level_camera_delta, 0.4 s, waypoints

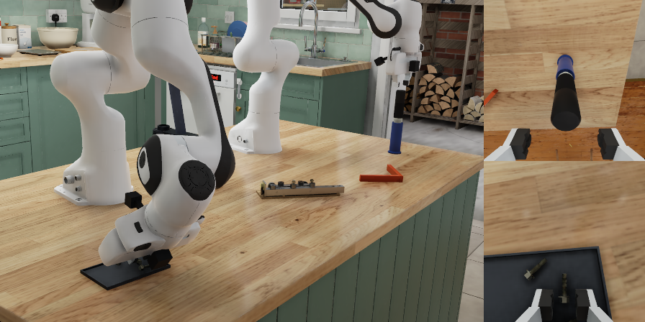R -186 511 1108, -43 75 51, 76 1 64, 20. L 572 280 2114, -1 100 0, 65 0 76, 62. Camera 1295, 1 27 96, 100 -3 0

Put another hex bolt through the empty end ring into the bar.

R501504500500500500500 L500500500
